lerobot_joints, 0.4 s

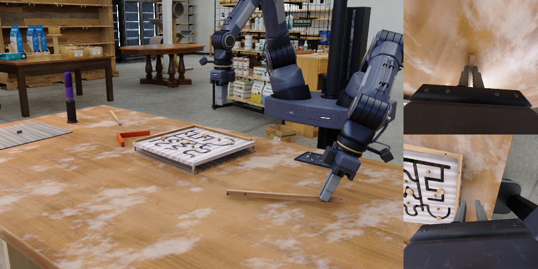R joints -38 31 -53 115 7 42 66, 402 -253 147, 0 0 -100, -99 -16 0, 21. L joints 13 74 -6 35 7 61 -79, 699 283 26, 17 -30 -94, 87 49 0, 9. Torso joints 505. Base. Camera 1576 612 431, -74 -61 -27, -63 77 0
{"right_j1.pos": -38.1, "right_j2.pos": 31.4, "right_j3.pos": -53.1, "right_j4.pos": 114.7, "right_j5.pos": 6.9, "right_j6.pos": 41.8, "right_j7.pos": 65.9, "right_grip.pos": 19, "left_j1.pos": 13.1, "left_j2.pos": 73.5, "left_j3.pos": -5.9, "left_j4.pos": 35.2, "left_j5.pos": 6.6, "left_j6.pos": 61.3, "left_j7.pos": -79.0, "left_grip.pos": 8, "t1.pos": 504.8, "forward.pos": 0.0, "left.pos": 0.0, "turn_left.pos": 0.0}

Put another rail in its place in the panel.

{"right_j1.pos": -38.1, "right_j2.pos": 31.2, "right_j3.pos": -53.1, "right_j4.pos": 114.9, "right_j5.pos": 7.0, "right_j6.pos": 41.6, "right_j7.pos": 65.8, "right_grip.pos": 19, "left_j1.pos": 9.2, "left_j2.pos": 63.3, "left_j3.pos": -6.3, "left_j4.pos": 47.9, "left_j5.pos": 7.3, "left_j6.pos": 61.9, "left_j7.pos": -71.8, "left_grip.pos": 0, "t1.pos": 504.8, "forward.pos": 0.0, "left.pos": 0.0, "turn_left.pos": 0.0}
